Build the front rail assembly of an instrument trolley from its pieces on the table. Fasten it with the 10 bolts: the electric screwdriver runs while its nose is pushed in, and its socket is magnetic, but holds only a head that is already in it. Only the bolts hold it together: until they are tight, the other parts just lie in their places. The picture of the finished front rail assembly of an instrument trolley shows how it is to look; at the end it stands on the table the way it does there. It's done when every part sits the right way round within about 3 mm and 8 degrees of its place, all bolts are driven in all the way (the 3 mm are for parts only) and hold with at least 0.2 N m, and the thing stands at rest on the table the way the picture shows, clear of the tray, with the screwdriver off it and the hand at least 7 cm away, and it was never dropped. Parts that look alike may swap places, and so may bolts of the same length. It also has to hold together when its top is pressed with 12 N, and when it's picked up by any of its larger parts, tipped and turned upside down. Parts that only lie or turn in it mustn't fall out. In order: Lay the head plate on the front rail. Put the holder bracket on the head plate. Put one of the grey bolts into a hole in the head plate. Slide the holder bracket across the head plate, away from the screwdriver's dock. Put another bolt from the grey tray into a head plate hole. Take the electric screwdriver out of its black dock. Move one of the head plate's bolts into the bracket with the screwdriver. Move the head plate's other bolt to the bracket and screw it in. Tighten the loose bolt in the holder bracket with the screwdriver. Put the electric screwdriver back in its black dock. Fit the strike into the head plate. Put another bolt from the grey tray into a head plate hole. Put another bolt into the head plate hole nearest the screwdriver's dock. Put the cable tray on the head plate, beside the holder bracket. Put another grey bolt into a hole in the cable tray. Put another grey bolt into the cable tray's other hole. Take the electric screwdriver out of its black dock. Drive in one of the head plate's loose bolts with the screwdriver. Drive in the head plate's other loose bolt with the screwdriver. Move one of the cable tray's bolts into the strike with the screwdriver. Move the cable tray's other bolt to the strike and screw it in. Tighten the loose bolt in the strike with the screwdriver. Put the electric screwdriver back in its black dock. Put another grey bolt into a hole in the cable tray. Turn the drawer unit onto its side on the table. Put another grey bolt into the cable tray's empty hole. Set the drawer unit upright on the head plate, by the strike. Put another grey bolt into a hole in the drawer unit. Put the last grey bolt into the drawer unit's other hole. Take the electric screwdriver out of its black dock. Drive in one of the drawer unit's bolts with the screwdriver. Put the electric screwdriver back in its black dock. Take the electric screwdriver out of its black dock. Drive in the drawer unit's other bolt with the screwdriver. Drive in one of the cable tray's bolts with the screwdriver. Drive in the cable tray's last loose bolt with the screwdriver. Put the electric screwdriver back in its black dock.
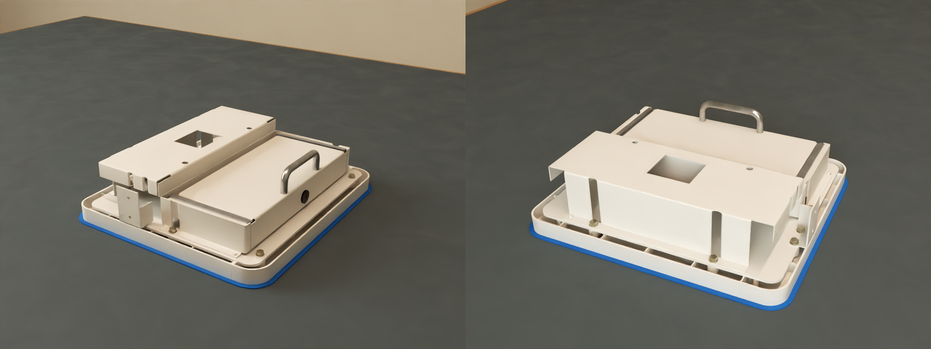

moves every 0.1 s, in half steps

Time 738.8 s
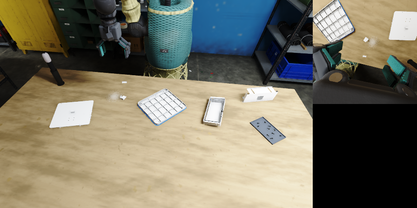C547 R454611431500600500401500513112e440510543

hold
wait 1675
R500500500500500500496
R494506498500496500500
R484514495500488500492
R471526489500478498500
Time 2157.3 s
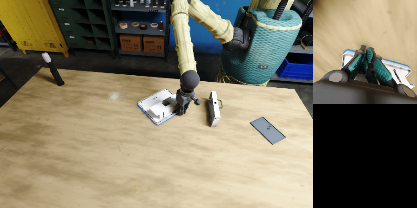C547 R539681402494599508420500440006e536569505

hold
hold
hold
hold
hold
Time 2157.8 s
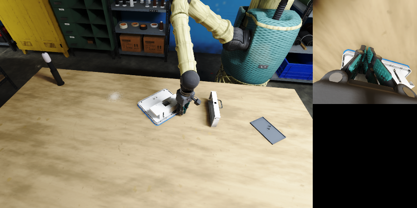C547 R539681402494599508420500440006e536569505

hold
hold
hold
hold
hold
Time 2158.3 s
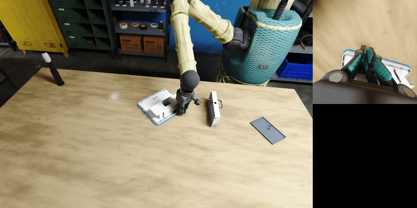C547 R539681402494599508420500440006e536569505

hold
hold
hold
hold
hold
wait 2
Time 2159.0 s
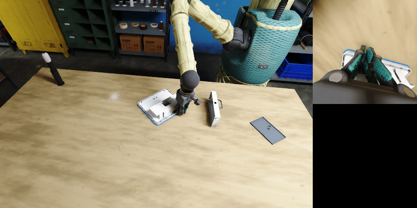C547 R539681402494599508420500440006e536569505

hold
hold
hold
hold
hold
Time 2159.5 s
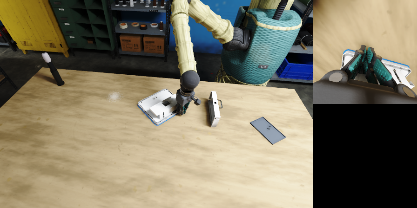C547 R539681402494599508420500440006e536569505

hold
hold
hold
hold
hold
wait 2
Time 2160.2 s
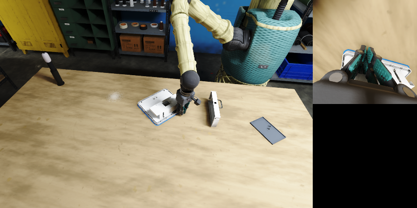C547 R539681402494599508420500440006e536569505

hold
hold
hold
hold
hold
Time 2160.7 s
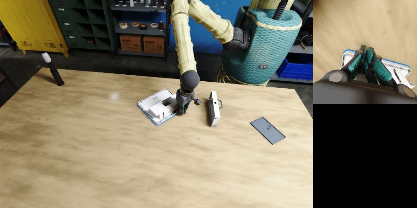C547 R539681402494599508420500440006e536569505

hold
hold
R500502500500500500515
R500502500500500500505
hold
